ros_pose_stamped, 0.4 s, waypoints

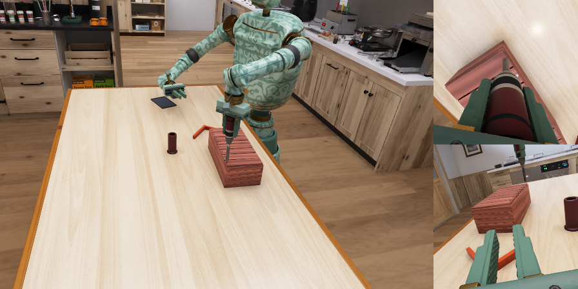R 478 -117 910, 9 100 0, 100 -9 0, 18. L 621 436 1001, 0 1 -100, 34 -94 0, 33. Base. Camera 1341 1231 1575, -55 -66 -51, -79 60 7
right_pose: {position: {x: 0.4783, y: -0.1174, z: 0.9098}, orientation: {x: -0.523, y: -0.478, z: -0.522, w: 0.475}}
right_gripper: {position: 0.0177}
left_pose: {position: {x: 0.6206, y: 0.4356, z: 1.0010}, orientation: {x: -0.985, y: -0.172, z: -0.002, w: 0.002}}
left_gripper: {position: 0.0335}
base: {forward: 0.0000, left: 0.0000, turn_left: 0.000}

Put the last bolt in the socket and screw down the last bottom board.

right_pose: {position: {x: 0.4785, y: -0.1173, z: 0.9098}, orientation: {x: -0.523, y: -0.478, z: -0.522, w: 0.475}}
left_pose: {position: {x: 0.6173, y: 0.4332, z: 1.0004}, orientation: {x: -0.985, y: -0.172, z: -0.001, w: 0.002}}
left_gripper: {position: 0.0000}
base: {forward: 0.0000, left: -0.0001, turn_left: 0.000}
